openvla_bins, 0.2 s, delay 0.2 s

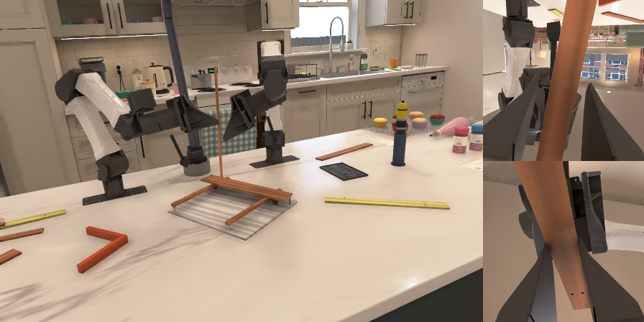R -75 -107 934, 96 -26 -2, -2 -12 99, 26. L -40 -66 942, -89 46 4, 3 13 -99, 45. Camera 412, -7 -95 -30

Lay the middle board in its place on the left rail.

128 128 128 128 128 128 53 125 130 128 128 129 131 153
